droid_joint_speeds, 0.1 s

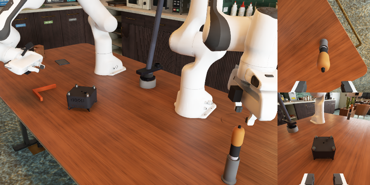R joints -7 33 8 105 46 95 35, 556 -192 948, -58 74 -34, 79 61 0, 30. L joints -15 -11 -39 141 -6 47 -87, 333 729 1011, 4 -3 -100, 60 80 0, 56. Camera 975 980 1368, -61 -66 -43, -74 67 1

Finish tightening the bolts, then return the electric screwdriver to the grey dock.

done
